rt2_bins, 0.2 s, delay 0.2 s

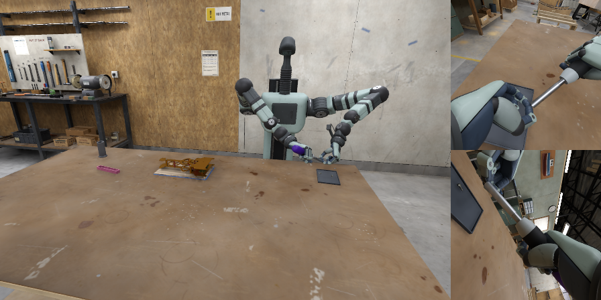R 561 78 99, 61 15 -78, 40 79 47, 0, tips 30 54 87, 17 30 59, 5 30 58, -8 27 54. L 453 166 71, 7 -78 -62, -84 -39 38, 0, tips 15 -33 90, 16 -43 92, 5 -38 52, -8 -37 47. Base. Camera 1588 -126 526, -93 -14 -34, -15 99 0

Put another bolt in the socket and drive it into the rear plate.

0 128 128 128 128 128 128 255 128 128 128 128 128 128 128 128 128 128 128 128 128 128 128 128 128 128 255 127 128 128 128 128 128 128 128 128 128 128 128 128 128 128
